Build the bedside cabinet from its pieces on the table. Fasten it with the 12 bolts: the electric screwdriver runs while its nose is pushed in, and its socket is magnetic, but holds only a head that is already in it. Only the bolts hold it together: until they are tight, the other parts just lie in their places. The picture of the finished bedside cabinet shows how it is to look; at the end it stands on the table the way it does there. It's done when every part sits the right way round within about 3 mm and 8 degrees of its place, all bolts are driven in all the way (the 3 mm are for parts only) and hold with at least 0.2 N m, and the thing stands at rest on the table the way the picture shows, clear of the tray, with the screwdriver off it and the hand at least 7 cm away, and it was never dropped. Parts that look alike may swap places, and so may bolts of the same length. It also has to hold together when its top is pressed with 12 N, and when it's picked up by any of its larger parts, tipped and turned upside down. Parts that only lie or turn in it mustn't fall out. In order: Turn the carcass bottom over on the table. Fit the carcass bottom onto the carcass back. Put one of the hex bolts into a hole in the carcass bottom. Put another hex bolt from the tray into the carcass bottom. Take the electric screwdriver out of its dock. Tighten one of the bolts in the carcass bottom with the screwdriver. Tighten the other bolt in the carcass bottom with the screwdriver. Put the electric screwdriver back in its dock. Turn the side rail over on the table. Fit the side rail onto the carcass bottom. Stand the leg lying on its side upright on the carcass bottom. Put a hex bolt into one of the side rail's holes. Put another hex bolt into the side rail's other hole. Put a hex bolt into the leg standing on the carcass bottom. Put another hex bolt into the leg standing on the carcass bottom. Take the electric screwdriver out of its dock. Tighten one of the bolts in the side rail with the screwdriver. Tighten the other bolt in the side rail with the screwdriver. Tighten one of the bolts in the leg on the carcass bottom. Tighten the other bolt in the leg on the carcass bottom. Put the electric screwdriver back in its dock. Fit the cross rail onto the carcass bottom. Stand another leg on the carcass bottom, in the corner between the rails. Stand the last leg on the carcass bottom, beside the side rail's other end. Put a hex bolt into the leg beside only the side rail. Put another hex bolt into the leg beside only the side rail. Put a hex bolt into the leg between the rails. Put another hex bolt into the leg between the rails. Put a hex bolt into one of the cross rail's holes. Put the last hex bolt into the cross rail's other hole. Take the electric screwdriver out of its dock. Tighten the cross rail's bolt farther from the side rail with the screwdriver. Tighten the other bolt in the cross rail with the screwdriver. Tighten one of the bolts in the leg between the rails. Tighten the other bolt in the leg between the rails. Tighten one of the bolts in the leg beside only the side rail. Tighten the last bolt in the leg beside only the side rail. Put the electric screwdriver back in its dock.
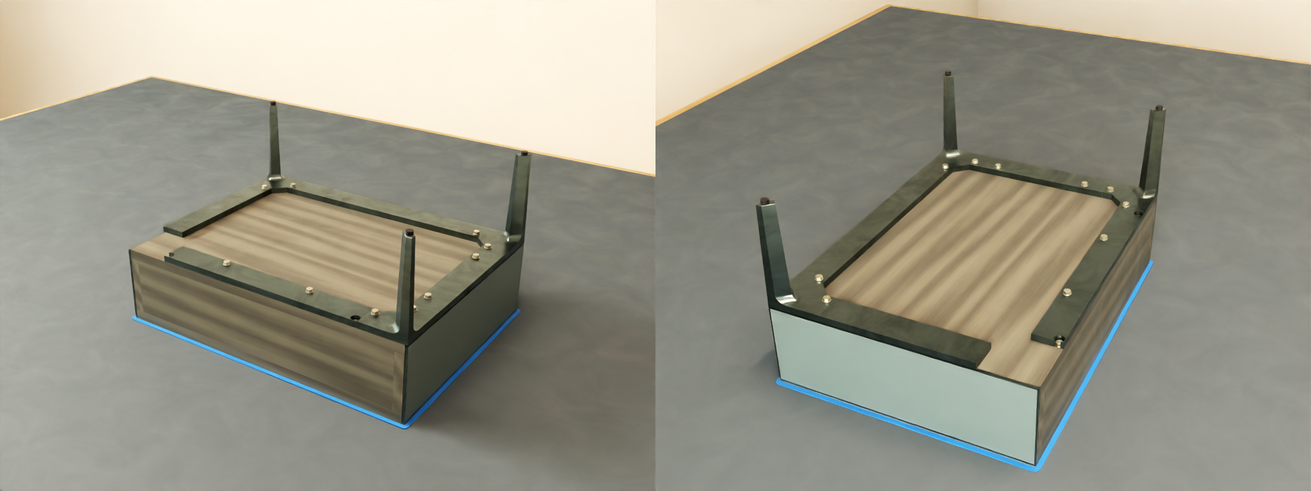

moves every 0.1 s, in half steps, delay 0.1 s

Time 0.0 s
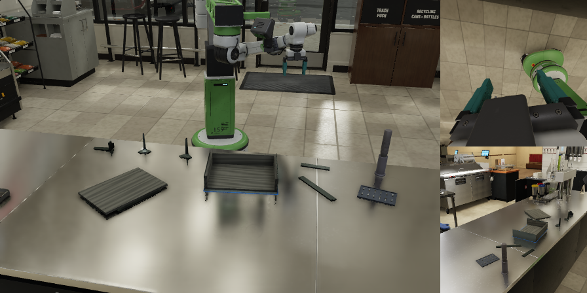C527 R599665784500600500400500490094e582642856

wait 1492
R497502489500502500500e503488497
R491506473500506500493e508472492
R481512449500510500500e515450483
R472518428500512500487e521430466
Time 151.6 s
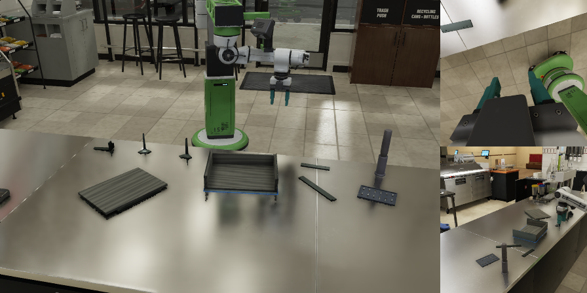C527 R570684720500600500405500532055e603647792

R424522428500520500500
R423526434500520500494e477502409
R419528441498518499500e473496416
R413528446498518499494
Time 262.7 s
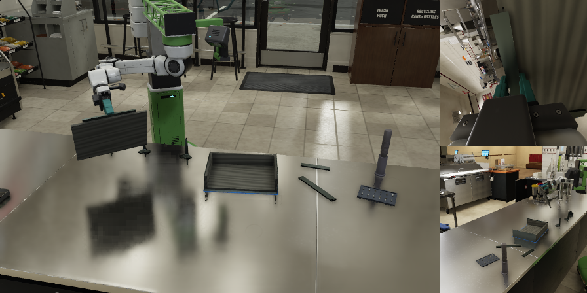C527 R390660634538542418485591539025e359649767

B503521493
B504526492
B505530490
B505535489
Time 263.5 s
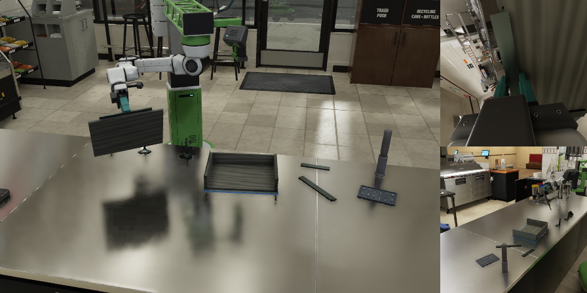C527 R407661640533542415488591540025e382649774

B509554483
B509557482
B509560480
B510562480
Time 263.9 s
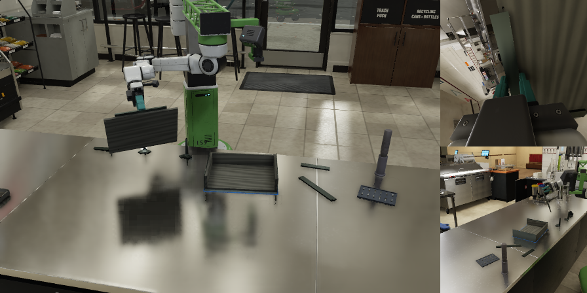C527 R421660645528542414490591541025e404649780

B511565480
B511567478
B511568478
B511569478
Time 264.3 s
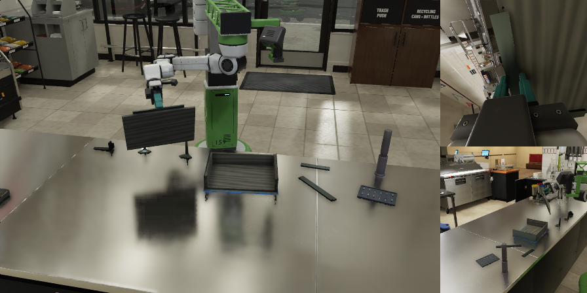C527 R439660650523542412493591541025e430649786

B511571477
B511571477
B512571477
B512571477
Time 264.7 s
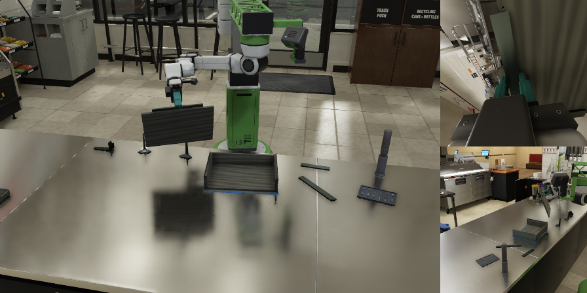C527 R458660653516542411496591542025e459649790

B511571478
B511571478
B511569478
B511567478
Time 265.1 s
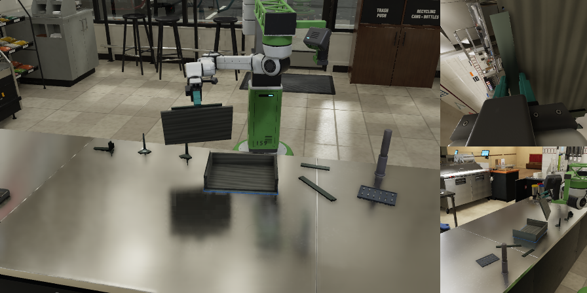C527 R478660656510542410499591542025e489649792

B511566479
B510564480
B510561480
B510559481
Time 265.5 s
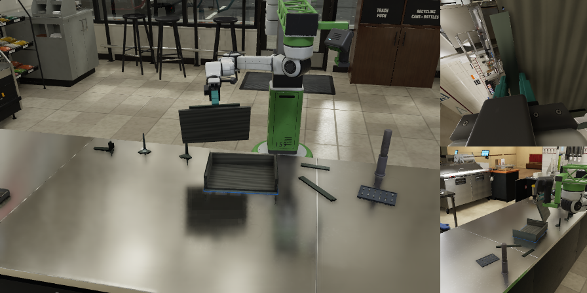C527 R496660657504542409501591542025e516649791

B509556482
B508553483
B507549485
B507545486
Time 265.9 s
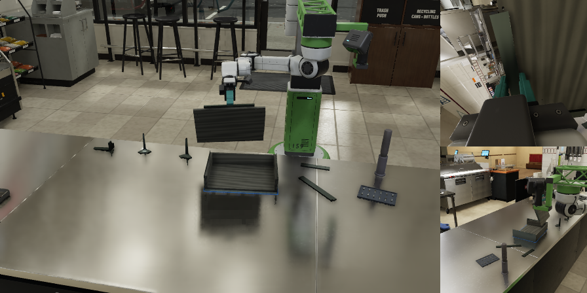C527 R512660656499542409504591542025e539649790

B507541486
B506537488
B505533490
B504529491
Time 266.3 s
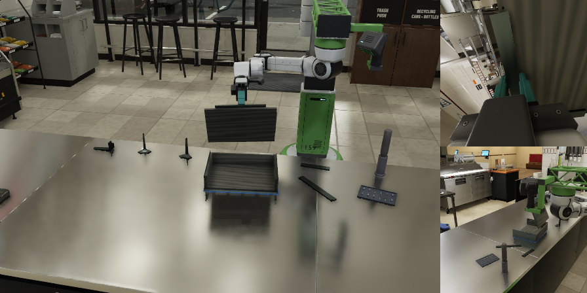C527 R523660656495542409505591542025e557649788

B503524492
B503519494
B502514496
B501509497
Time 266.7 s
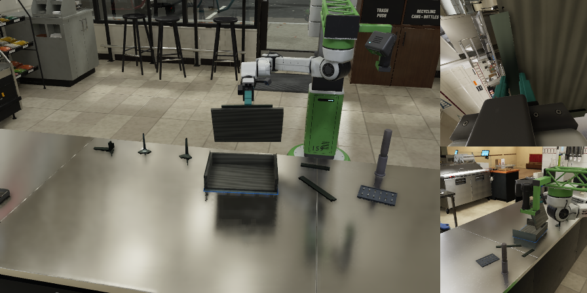C527 R529660655493542409506591542025e567649786

B501505498
hold
hold
hold
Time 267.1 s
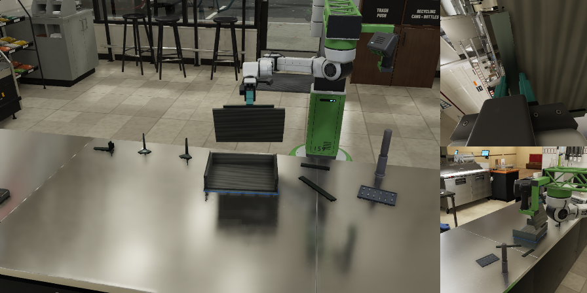C527 R530660655493542409506591542025e569649786

hold
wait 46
R490496497
R477496492
R468500487
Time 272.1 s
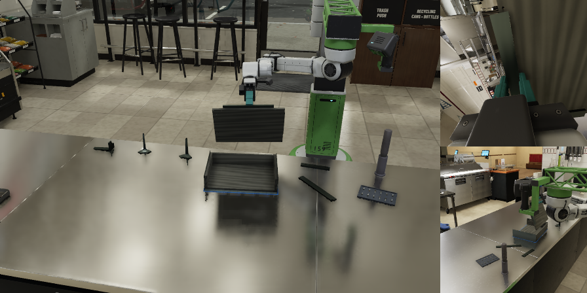C527 R529660655493542409506591542025e569649786

R464506486
R473516491
R488526497
R499524502e502508501
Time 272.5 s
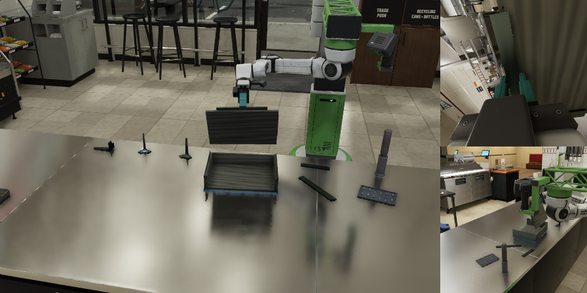C527 R523662652493542409506591542025e565651781

R501516502
hold
R499500502
hold
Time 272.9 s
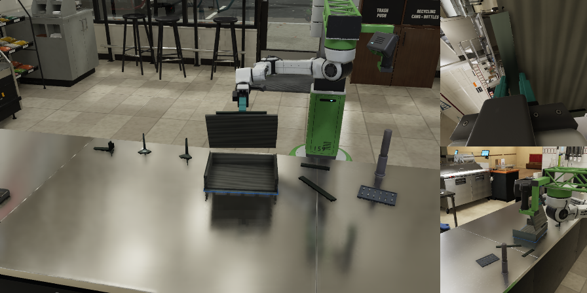C527 R523666652493542409506591542025e566652781

hold
R502498501
hold
hold
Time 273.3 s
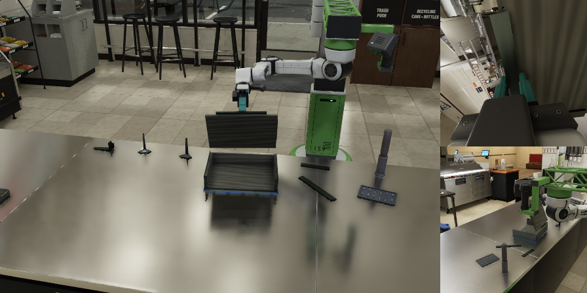C527 R523667652493542410506591542025e566653781

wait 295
R503504503502500501500
R507514506
R509520506502502501500
R507518506
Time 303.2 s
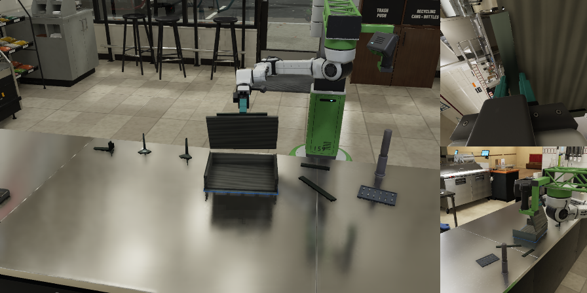C527 R523669653493543410506590542025e566653782

R503512503
R499510502
R498506501
R495500503
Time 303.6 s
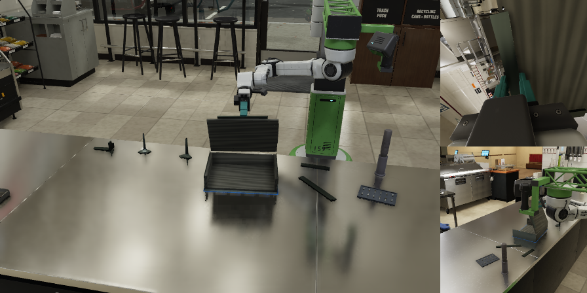C527 R524672653492543410507590542025e567655783

R496498501
R498500499501500502500
R502502501
R504502501499500504500e503498503
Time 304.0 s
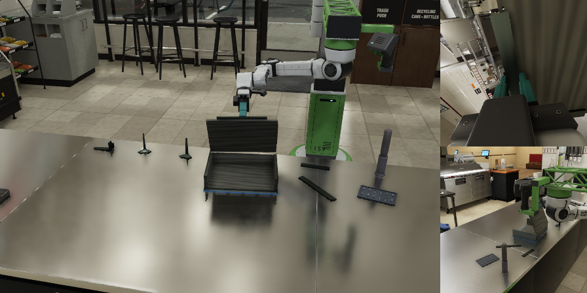C527 R523673653492543410507590543025e567656782

R504502501501500504500
R504502501501500504500
R504502501
R503500503
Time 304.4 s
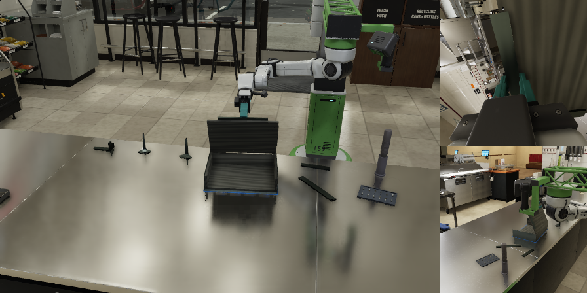C527 R524674653491543410505590542025e568656783

R505502503501500502500
R506502502
hold
hold
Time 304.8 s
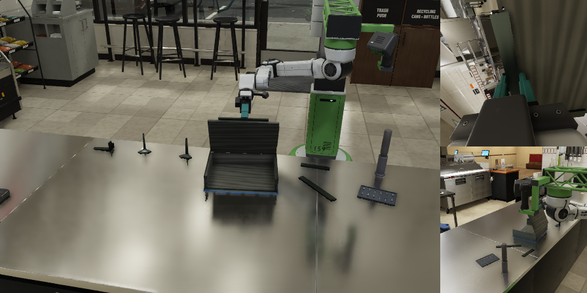C527 R525675653490543410504590543025e569657783

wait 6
R501500498502500499500
R499504487507500498500
R498510477515500498500
R497516466521500497500
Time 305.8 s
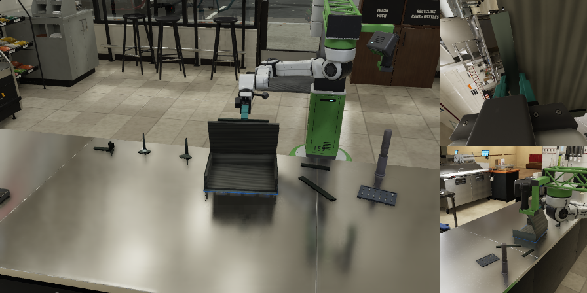C527 R525676651491546412504589546025e567656782

R496520460526500497500
R497524458528500497500e455456442
R496528460528502497500
R496532460528502497500
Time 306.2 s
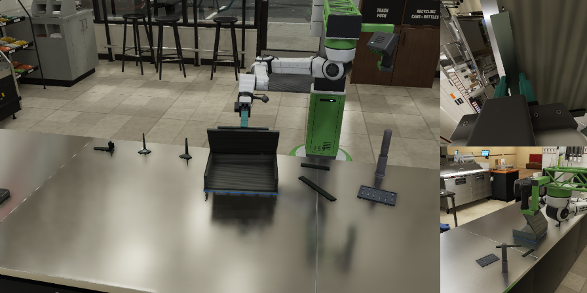C527 R524681643492563422506578562025e558648771

R498534460528502495500e463462430
R499536465528500495500
R499536467528502495500
R496538468528502495500
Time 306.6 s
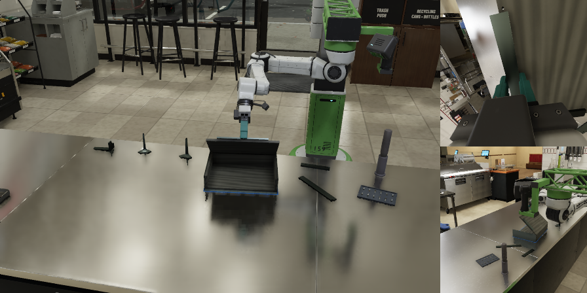C527 R523689634494578438507563578025e550640756

R496538468528502497500
R497540472528502497500e484480421
R497542474528502495500
R498544477528502495500
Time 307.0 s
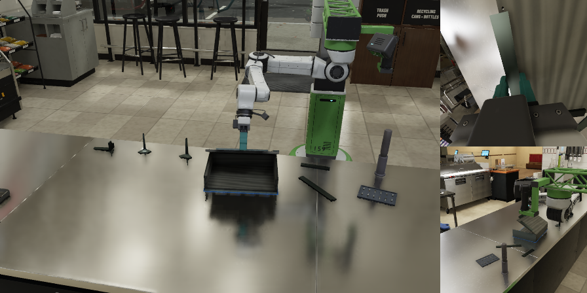C527 R522698627495589455509545589025e546636739

R499546479528500495500e495496420
R499546481528500497500
R498548485526500497500
R499546489526500497500
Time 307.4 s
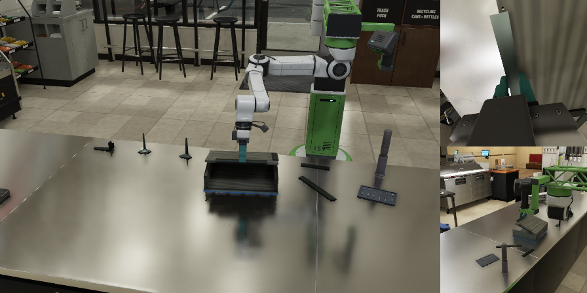C527 R522709623497597476509525596025e545635721

R498536493519500497500
R499526496513500497500
R501514498509500498500
R500504500
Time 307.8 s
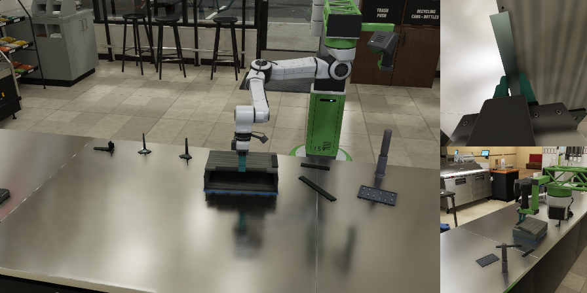C527 R521716621499599489510511599025e546638709

hold
hold
R500498500
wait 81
R502502501502500499500
R502506501504500499500
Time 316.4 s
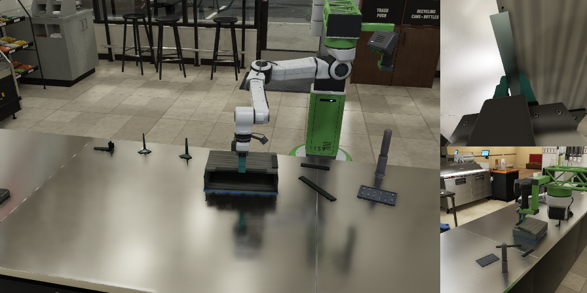C527 R521717621499600490510510599025e546638707

R502510501506500500500
R502510499507500498500
R502512499509500498500
R501510498507500498500
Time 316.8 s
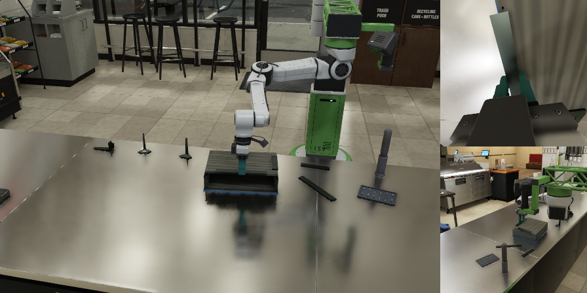C527 R522720621499600495510505599025e547639704

R500506500504502499500
R500504500502500501500
R496502499
R496502501501500502500
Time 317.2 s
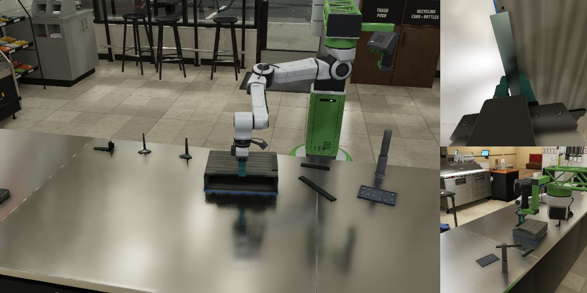C527 R522721621501600498510501600025e547640701

R496502501
R498502501502500501500
R500504500502500499500
R500504500502500499500
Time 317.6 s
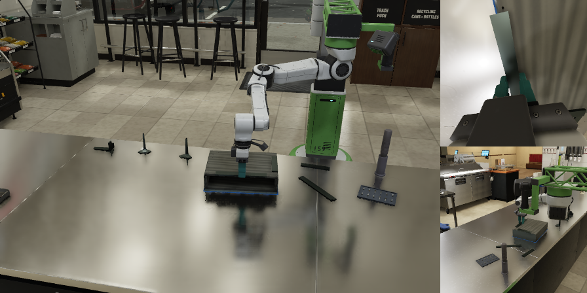C527 R521722621500600500510500600025e548641700

R500504500
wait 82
R500498500
R499494498
hold
R499496498
hold
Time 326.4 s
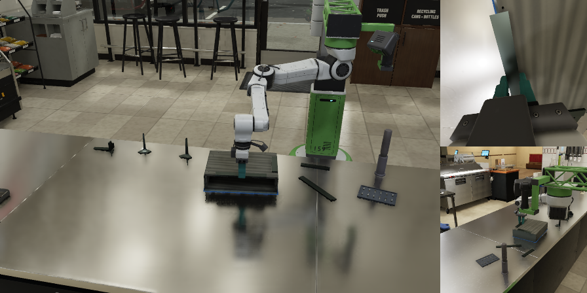C527 R521723620500600501510499600025e548641699

R501500498
hold
R500500500
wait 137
R501498498
R501498498500500500517
hold
hold
hold
hold
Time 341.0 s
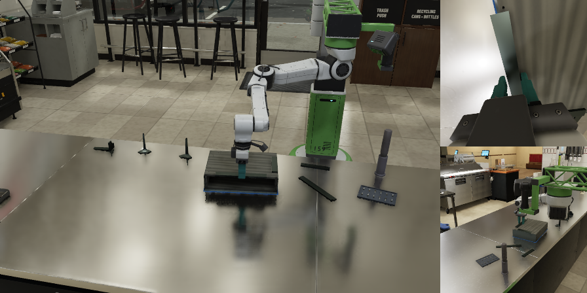C527 R521723620500600501510499600036e548642699

hold
R500498500
R501488498
R502474499
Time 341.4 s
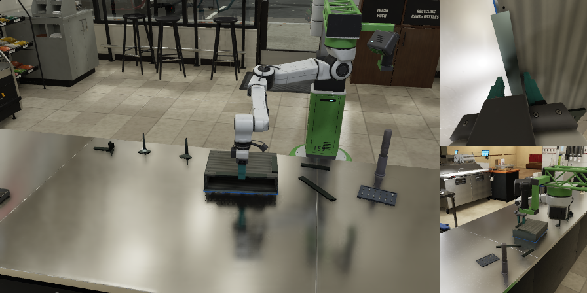C527 R521722620500600501510499600042e548641699

R525468499500494500500e497472510
R554470498500486500495
R583476498500480500500
R604480499500478500493e496476515
